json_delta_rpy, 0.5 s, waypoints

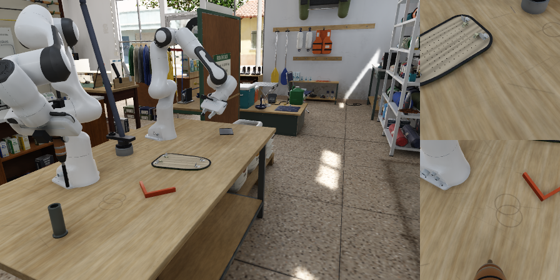R 310 -630 325, -18 54 -82, 95 31 0, 33. L 400 300 199, -39 -61 -69, -84 54 0, 60. Camera 1134 -1221 605, -40 86 -32, 91 42 -2

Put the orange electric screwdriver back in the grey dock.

{"right": {"position": {"x": 3.0, "y": -62.6, "z": -21.1}, "rotation": {"roll": -0.2, "pitch": -0.1, "yaw": -7.9}, "grip": 0.29}, "left": {"position": {"x": 0.0, "y": -0.2, "z": 0.0}, "rotation": {"roll": 0.1, "pitch": 0.2, "yaw": 0.1}}}
